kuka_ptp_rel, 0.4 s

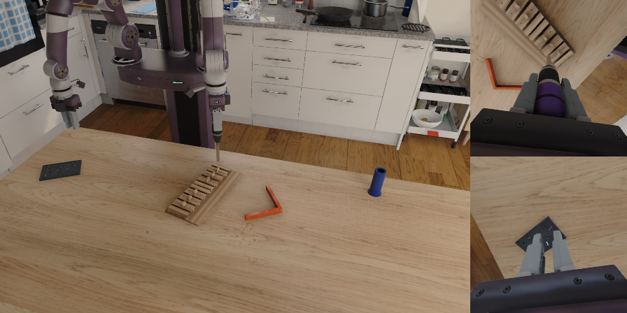R joints 18 16 42 101 0 20 -18, 372 -288 169, 1 0 -100, 0 100 0, 18. L joints 18 9 31 108 0 32 92, 370 293 248, 0 1 -100, -94 -35 0, 36. Torso joints 765. Base. Camera 1396 602 876, -79 -19 -58, -23 97 0

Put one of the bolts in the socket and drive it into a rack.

R: PTP_REL {A1 0.07, A2 4.45, A3 -1.97, A4 -5.25, A5 -0.08, A6 2.87, A7 -6.12}
R: GRIP(8.7)
L: PTP_REL {A1 -0.05, A2 0.09, A3 -0.02, A4 -0.09, A5 -0.02, A6 0.05, A7 0.07}
L: GRIP(25.6)
